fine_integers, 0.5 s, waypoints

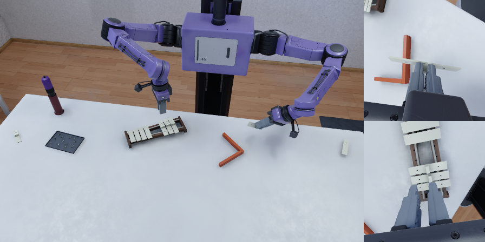R 468 -196 156, 0 0 -100, -87 -50 0, 16. L 441 231 95, -10 -69 -71, -45 67 -59, 7. Base. Camera 1371 49 1040, -69 -12 -72, -16 99 -1
46807,-19637,15637,-27139,15762,12,1614,44107,23073,9513,5743,-26212,10282,674,0,0,0

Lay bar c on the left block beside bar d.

47036,-19966,16116,-27172,15783,11,1614,42866,8663,10146,-2579,-30715,12093,429,7,0,4
